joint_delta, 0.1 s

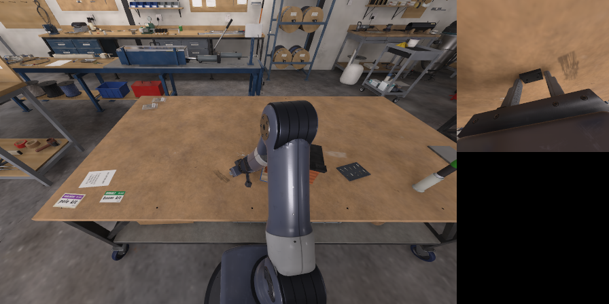R joints -7 44 104 81 12 -102, 543 113 18, 46 28 -84, -52 85 0, 49. Torso joints 430. Base. Head 0 45. Camera 22 154 698, 70 0 -71, 0 -100 0

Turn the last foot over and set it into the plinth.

R499502498497499504464 B500500500
